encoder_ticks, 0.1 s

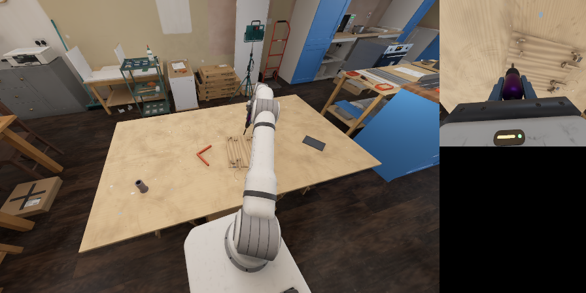R joints 29 65 44 8 73 -124, 714 -333 189, 4 14 -99, -100 -3 -4, 35. Torso joints 554. Base. Head -19 48. Camera -1 125 824, 64 -21 -74, -32 -95 0
2383,2792,2547,2144,2880,638,35,554,0,0,2048,1837,2593

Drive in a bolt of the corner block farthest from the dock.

2389,2777,2565,2064,2851,707,0,554,0,0,2048,1839,2593
